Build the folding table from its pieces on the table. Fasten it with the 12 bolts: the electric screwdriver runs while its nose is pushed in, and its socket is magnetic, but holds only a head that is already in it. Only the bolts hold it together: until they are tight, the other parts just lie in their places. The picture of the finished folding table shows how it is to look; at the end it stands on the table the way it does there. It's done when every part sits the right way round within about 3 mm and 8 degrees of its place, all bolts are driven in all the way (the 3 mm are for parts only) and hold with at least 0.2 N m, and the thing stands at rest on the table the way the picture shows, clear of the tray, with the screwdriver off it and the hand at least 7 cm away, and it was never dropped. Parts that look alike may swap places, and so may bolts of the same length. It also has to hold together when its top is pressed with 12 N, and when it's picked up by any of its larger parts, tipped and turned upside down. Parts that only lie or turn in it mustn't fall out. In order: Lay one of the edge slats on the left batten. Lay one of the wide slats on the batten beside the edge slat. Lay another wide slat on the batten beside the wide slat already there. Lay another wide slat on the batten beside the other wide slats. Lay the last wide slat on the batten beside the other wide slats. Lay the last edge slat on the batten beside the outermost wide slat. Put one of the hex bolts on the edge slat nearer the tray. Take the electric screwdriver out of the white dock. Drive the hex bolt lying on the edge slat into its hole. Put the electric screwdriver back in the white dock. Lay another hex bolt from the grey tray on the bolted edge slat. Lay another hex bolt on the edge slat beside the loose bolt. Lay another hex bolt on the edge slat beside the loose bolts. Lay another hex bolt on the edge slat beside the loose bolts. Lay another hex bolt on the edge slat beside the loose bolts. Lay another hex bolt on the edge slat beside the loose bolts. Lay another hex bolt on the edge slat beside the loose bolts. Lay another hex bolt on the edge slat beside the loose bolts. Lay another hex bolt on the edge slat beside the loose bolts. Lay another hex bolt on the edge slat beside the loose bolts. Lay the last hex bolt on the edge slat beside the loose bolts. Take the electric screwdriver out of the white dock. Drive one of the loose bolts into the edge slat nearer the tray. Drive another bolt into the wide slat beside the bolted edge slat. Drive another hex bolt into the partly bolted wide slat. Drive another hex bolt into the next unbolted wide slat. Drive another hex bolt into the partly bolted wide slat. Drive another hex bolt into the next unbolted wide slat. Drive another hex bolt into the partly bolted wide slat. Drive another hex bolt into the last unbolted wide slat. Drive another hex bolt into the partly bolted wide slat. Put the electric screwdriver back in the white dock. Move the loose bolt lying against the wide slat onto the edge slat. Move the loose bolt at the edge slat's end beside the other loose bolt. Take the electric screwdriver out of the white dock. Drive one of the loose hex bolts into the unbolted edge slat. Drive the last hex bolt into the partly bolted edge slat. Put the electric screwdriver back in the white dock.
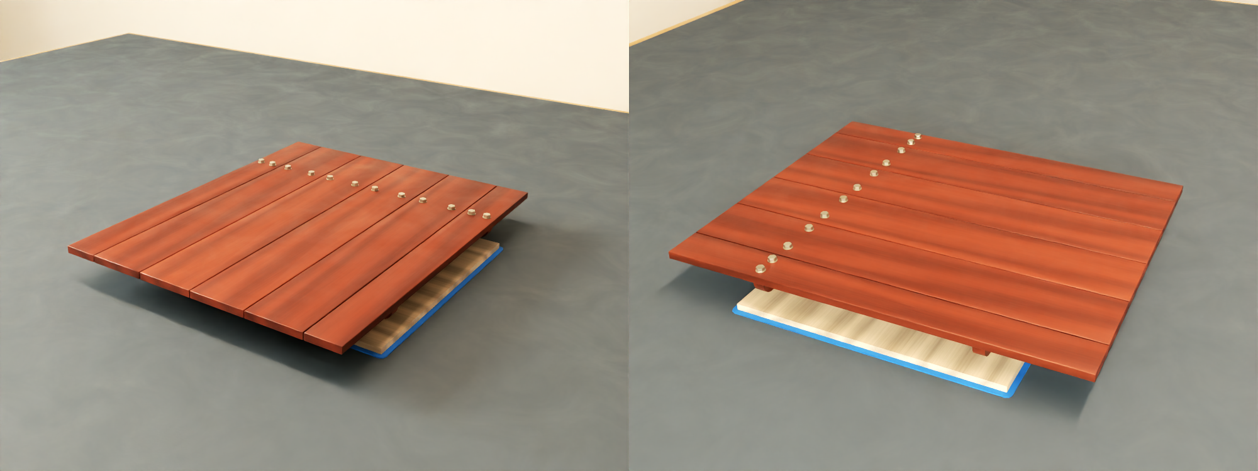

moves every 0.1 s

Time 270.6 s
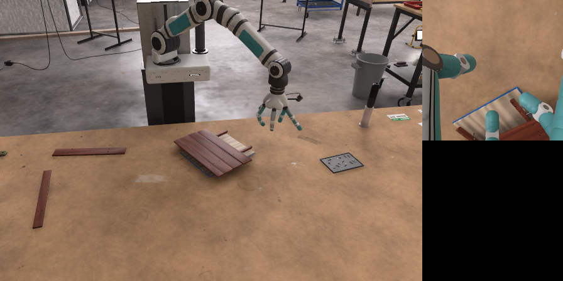C534 R564689556500600499422499438068t500457645i613463629m525534645r475534645l387463629e495582616

R479502494499500501500
R480503494499500501500
R480503494499500501500
R481503494499500501500
